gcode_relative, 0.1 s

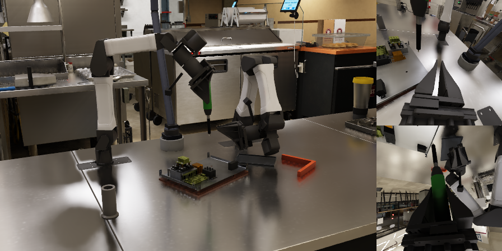R 254 39 1008, 35 58 -73, -85 52 0, 30. L 220 110 887, -29 -94 -15, -95 30 1, 9. Camera 1538 -589 1307, -89 38 -26, 40 92 -2

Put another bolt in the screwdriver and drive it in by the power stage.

T1 G91 G1 X8.4 Y-17.2 Z-11.5 A-0.5 B0.3 C-2.6 S20.3
